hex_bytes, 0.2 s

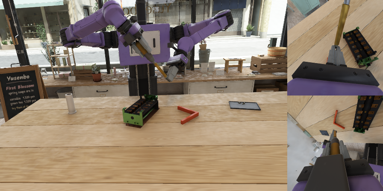R 1 127 893, 59 80 13, -78 52 35, 30. L 109 261 920, -47 65 -60, -57 30 77, 4. Base. Camera 475, -2 35 94, 100 6 0

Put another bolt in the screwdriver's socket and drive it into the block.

7F980881D800800800FFF800800800800800800FFF800800800
